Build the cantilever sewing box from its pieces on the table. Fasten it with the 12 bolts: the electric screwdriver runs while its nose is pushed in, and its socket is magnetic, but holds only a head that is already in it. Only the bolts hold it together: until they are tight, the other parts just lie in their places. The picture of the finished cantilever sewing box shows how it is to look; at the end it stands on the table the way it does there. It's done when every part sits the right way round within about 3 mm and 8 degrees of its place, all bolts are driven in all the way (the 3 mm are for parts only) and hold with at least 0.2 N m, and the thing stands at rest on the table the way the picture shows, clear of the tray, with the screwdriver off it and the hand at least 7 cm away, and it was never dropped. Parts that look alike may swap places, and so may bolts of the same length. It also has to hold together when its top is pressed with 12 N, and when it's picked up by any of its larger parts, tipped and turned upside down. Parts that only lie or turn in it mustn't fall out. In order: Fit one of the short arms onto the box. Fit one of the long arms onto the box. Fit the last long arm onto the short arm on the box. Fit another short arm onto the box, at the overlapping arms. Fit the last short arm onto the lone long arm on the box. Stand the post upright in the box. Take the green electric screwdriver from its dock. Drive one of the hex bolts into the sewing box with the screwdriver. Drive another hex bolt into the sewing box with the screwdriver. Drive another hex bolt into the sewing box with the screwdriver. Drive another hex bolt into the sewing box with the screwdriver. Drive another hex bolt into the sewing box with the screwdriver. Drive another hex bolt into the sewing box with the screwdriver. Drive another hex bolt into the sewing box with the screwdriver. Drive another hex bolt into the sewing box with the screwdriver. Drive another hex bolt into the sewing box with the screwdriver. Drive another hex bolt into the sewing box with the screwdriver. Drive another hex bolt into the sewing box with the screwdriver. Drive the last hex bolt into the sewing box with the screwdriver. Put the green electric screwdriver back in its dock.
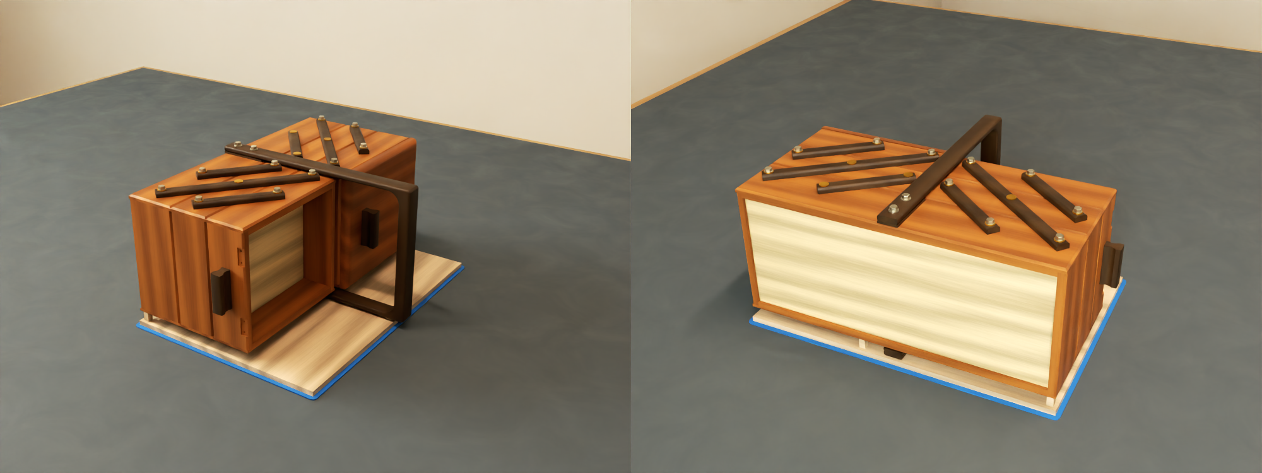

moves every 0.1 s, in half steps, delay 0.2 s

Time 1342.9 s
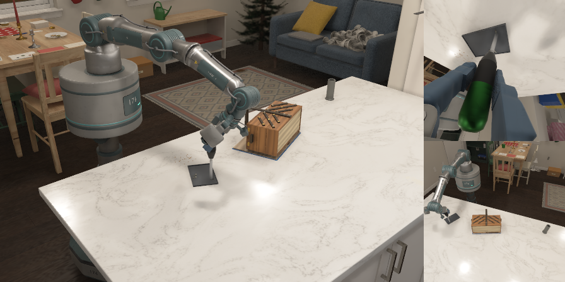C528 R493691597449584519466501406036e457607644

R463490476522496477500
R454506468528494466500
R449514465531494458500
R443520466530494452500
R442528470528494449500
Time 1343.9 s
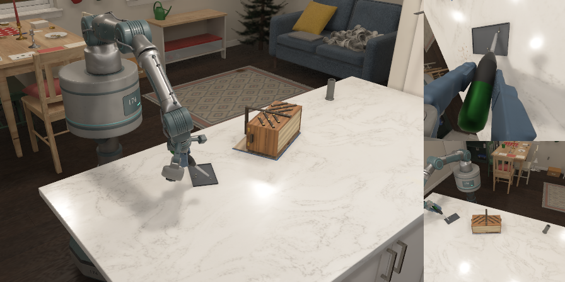C528 R470702584509585551496552415036e427594621

R458538509493504445500
R465534514485506452500
R468528516482508457500
R472518514477506463500
R475512514472506470500
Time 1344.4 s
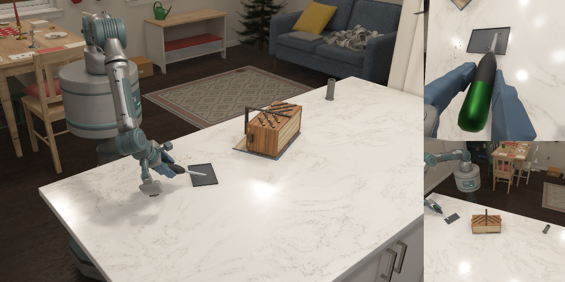C528 R461712585548576544515542411036e410590615

R482500511467504478500
R485494511462502484500
R487486508462498492500
R487486508465496497500
R498496506477496501500
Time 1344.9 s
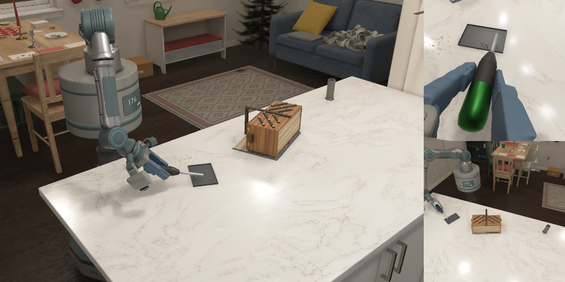C528 R456714587563575520518511402036e404580616

R508512506490498500500
R511514505497498500500
hold
hold
hold
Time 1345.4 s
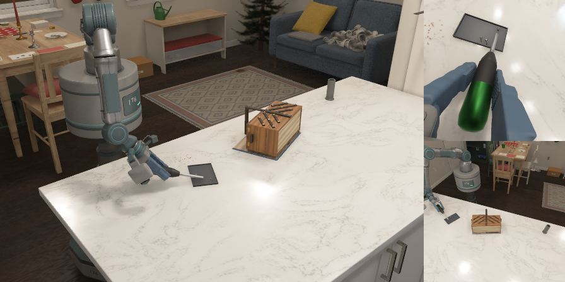C528 R457716588563577513520500402036e406579617

hold
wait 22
R500496503
R509500504
R521506505
R525508506
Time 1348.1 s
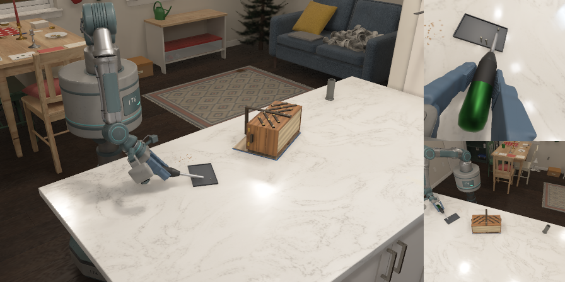C528 R458716588563577513520500402036e406579617

R522506507
R520502507
R518498506
R514498505
R512496504
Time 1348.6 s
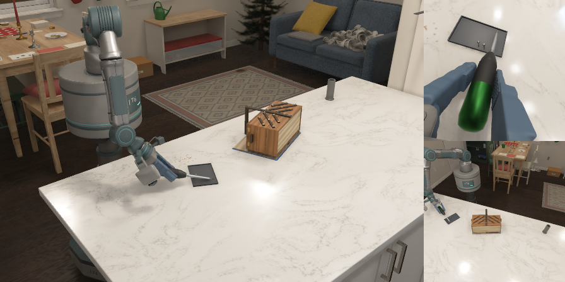C528 R464718589563576513520500402036e411581617

R506496505
hold
hold
R500496503500500500500
hold
hold
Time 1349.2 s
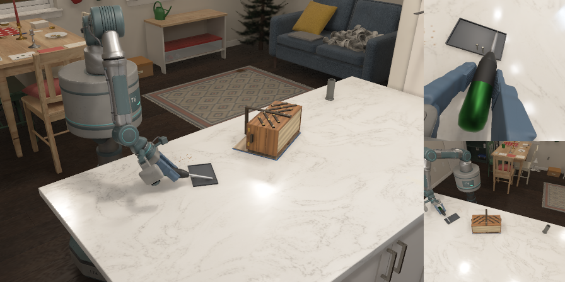C528 R466718589563577513520500402036e412581618

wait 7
R499496502
hold
hold
hold
hold
R500498503
hold
hold
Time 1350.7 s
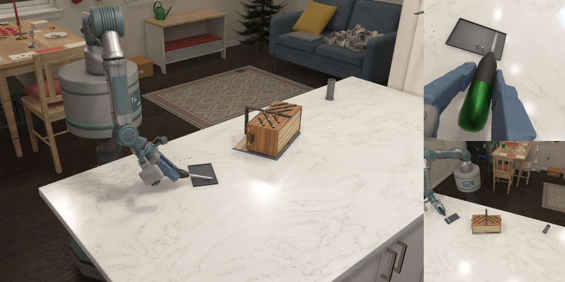C528 R466718589563576513520500402036e412581618

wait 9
R500498503
hold
R502500504
hold
R504500505
hold
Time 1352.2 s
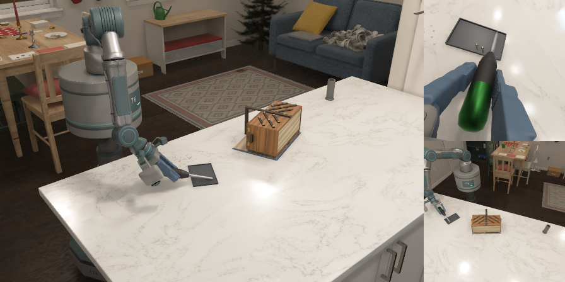C528 R466718589564576513520500402036e412582617

R505500504
hold
hold
hold
R504500505
hold
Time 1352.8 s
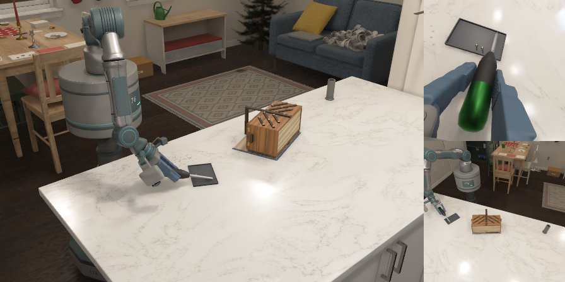C528 R466718589564576513520500402036e412582617

hold
R502500504
hold
hold
R502502504
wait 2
R502500504
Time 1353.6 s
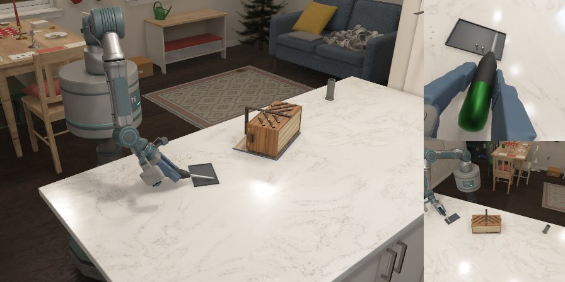C528 R467718589564575513520500402036e412583617

hold
hold
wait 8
R498494503
R489484502
R477476498
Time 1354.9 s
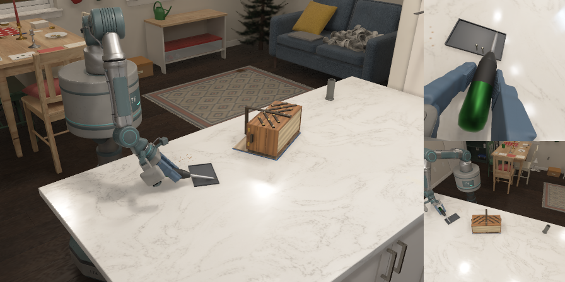C528 R467718589564576513520500402036e412582618

R464474496
R456478495
R456484495
R468488496
hold
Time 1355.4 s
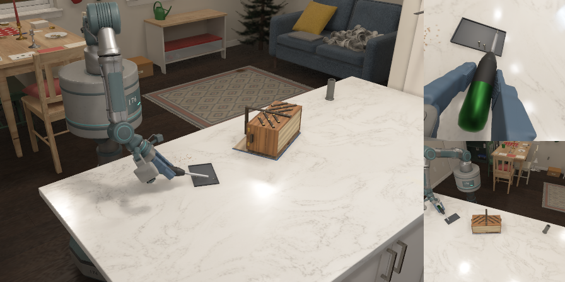C528 R460714588563577513520500402036e407578617

hold
hold
R498496503
hold
hold
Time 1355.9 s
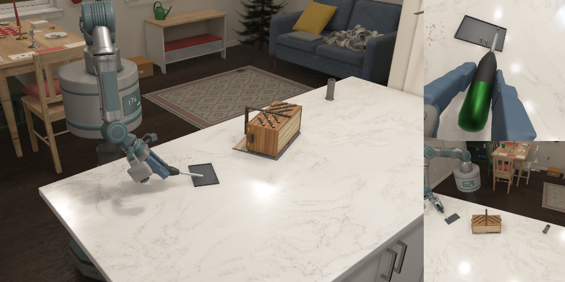C528 R457714588563577513520500402036e405577617

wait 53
R500496503
R509500504
R518506506
R527510507
R527510507
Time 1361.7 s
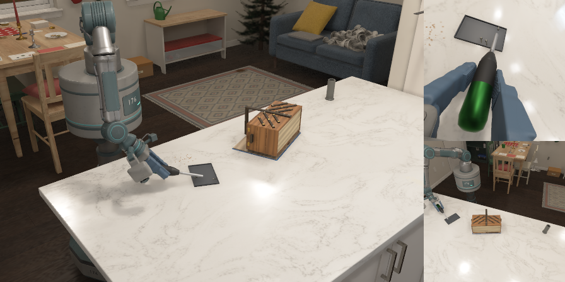C528 R458714588563577513520500402036e407578617

R527508507
R524508508
R520504507
R515498506
R509496504
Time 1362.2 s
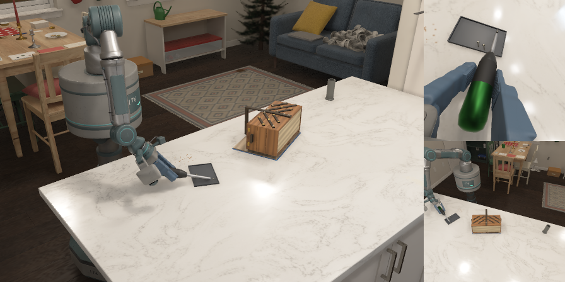C528 R465718589563576513520500402036e411582617

hold
hold
hold
hold
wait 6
R500498503
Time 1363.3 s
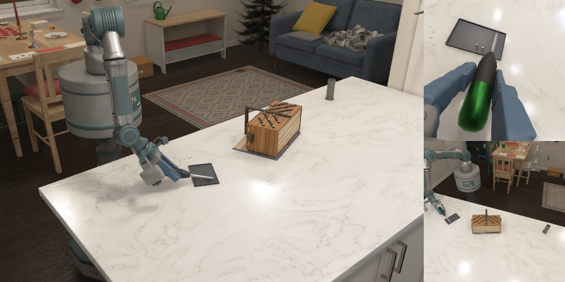C528 R467718589563576513520500402036e412582618

hold
R500500503
R503502502
R505502504
hold
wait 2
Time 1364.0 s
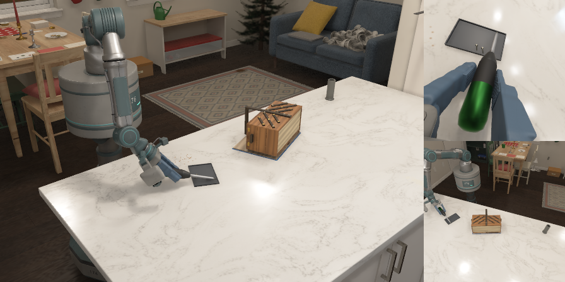C528 R467718589564576514520500402036e412583617

R505500504
hold
hold
R501502506
R499500504
hold
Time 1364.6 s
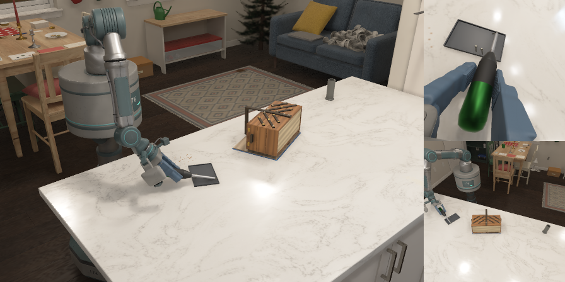C528 R468719589564575513520500402036e413583618

hold
R500500503
hold
hold
hold
R500500503
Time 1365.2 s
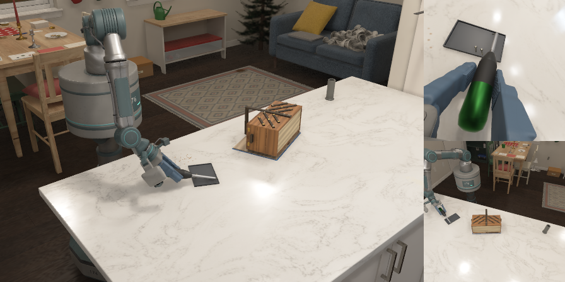C528 R469719590565575513520500402036e413583618

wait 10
R498498503
R492492501
R481482499
R470474498
R464470496
R458476494
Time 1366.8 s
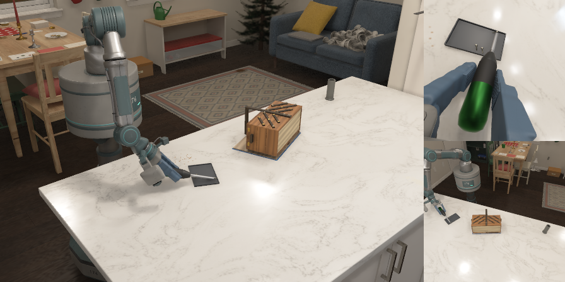C528 R466717589563577513520500402036e411580618

R458484494
R470490498
hold
hold
hold
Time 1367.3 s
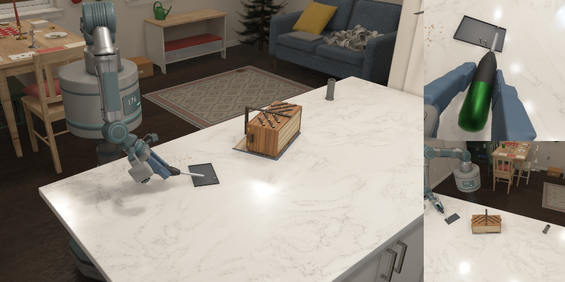C528 R458714587563577513520500402036e406578617

R499494502
hold
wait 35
R500488500499498502500
R505472496496494502500
R514460491492486507500
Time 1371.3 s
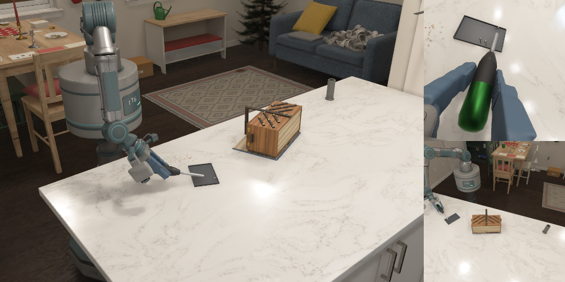C528 R458714587563577513520500402036e406577617

R523458485488476513500
R534456478485466521500
R546450474478460526500
R555444476473456530500
R562444486469456532500
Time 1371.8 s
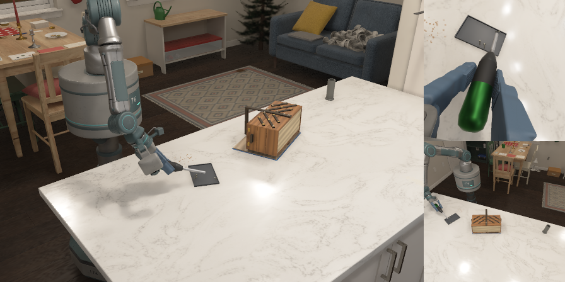C528 R464705583551584516539494408036e413570623

R565446496468458534500
R568446502465458534500
R570448509464458533500
R573454516460458530500
R571460525462460529500
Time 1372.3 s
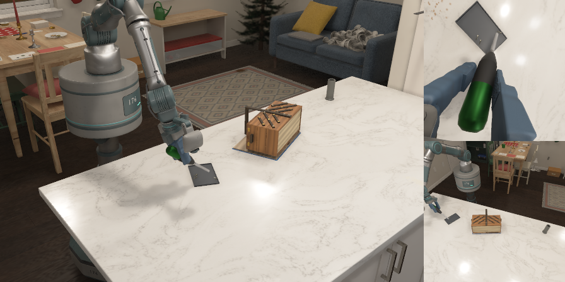C528 R480693581520598505573488432036e431562636

R568464532461460526500
R562468538461460523500
R555476543462458522500
R548482545463458520500
R547488547465458517500
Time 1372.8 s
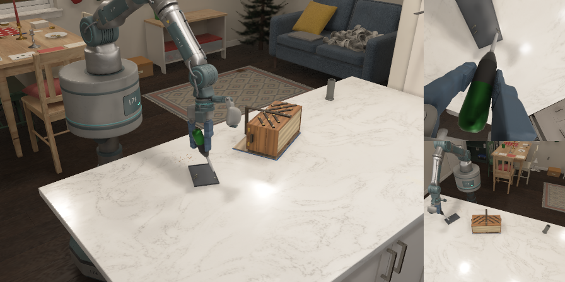C528 R497685587501597474594490467036e445557653

R543492546469460512500
R535494543473462510500
R526502536480466507500
R517514525486476505500
R509520514492486504500
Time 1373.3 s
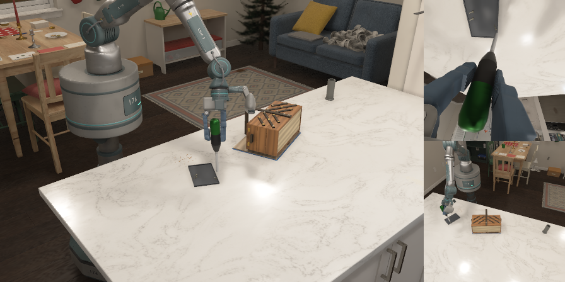C528 R508684598503586449600498503036e453555665

R504512508
hold
hold
hold
hold
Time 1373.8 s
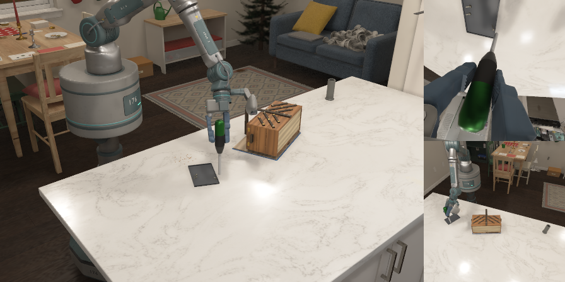C528 R510687600506584445599500512036e455558665

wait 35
R496496502
R490500503
R484506501
R482510501
R482512501
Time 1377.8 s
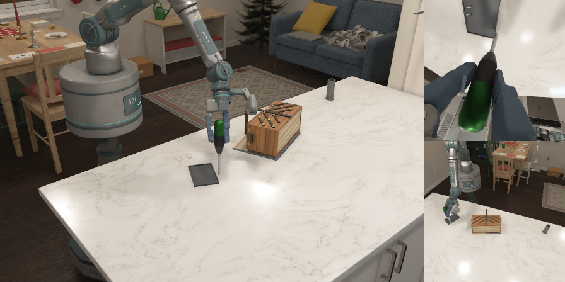C528 R509688600506584446599500512036e454558665

R488512503
R495510504
hold
hold
hold
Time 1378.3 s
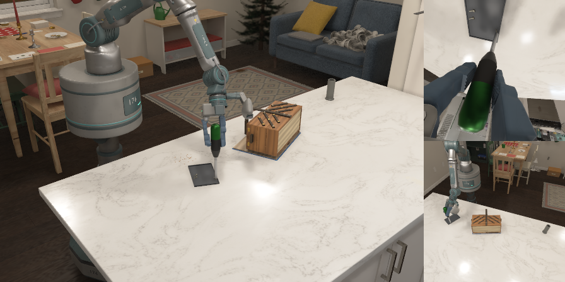C528 R507691600506584446599500512036e455559664

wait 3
R498498503
R488498509
R482498514500502500500
R478500516500514500500
R482500514500528500500
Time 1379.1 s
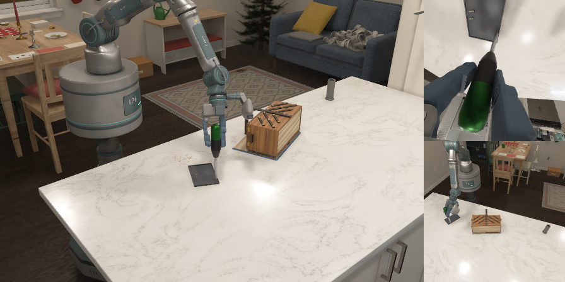C528 R506691600506583445599500512036e454558664

R484500515500540500500
R483500520502546501500
R481500523502550501500
R482500524500552500500
R482500524500554500500
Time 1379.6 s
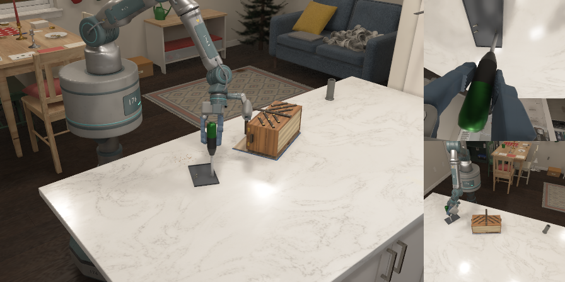C528 R501691604490584446598500482036e458561667

R482500524500552500500
R484500525500552500500
R483500527500552500500
R483500527500552500500
R483500527500552500500
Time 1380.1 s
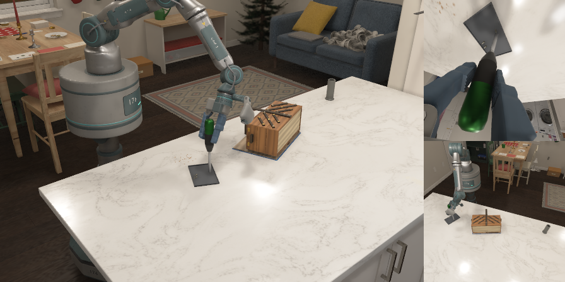C528 R498691610467583455580500441036e462567668

R483500527502552501500
R484500528502550501500
R487498525500542500500
R491498523500534500500
R493500522501520498500
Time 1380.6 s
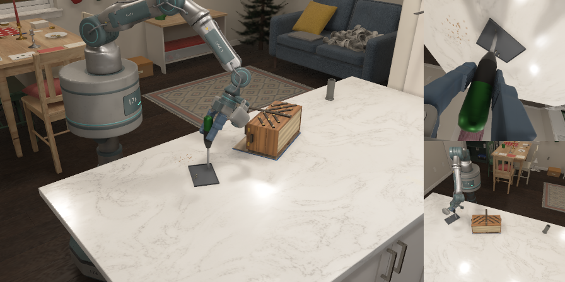C528 R494691616451583474547500412036e464573666

R496500522
R497500518500502500500
hold
hold
hold
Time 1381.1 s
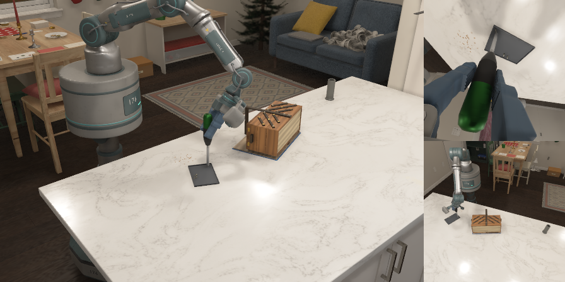C528 R493691621448583480536500407036e464573667

hold
R497498500
hold
hold
hold
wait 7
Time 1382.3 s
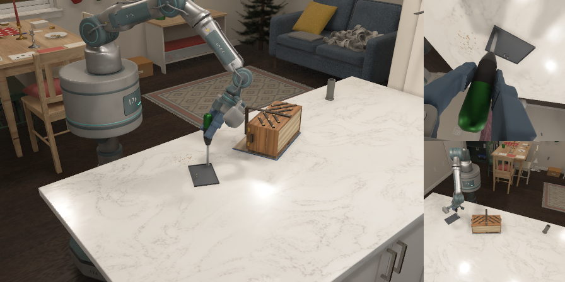C528 R493691621448583480536500407036e464573666

hold
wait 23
R497498500
R496488495504500498500
R492476487508500496500
R487478471519500491500
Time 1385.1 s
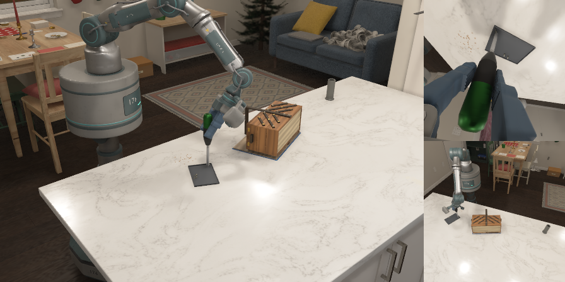C528 R493691620448583481536501407036e463573666

R480490456531498488500
R473506445540496482500
R468512442544496478500
R465518442546494472500
R464524444545490466500
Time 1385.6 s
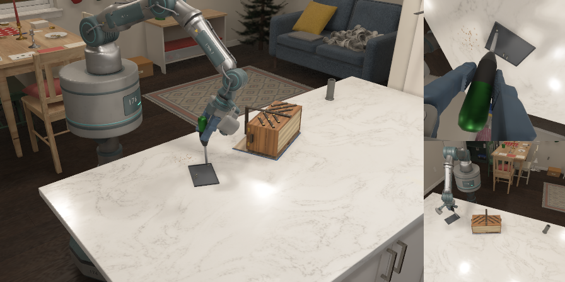C528 R488691609459591504539521411036e455572653

R465530450541488461500
R466534455538488458500
R470536460533486455500
R469538465528486451500
R471538472522486449500
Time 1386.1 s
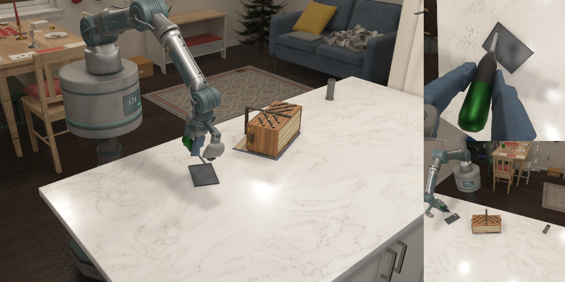C528 R480700596487593535558535427036e440581634

R472538477519488447500
R474534481513488448500
R477530483509490450500
R481522489506492455500
R485518494503494462500
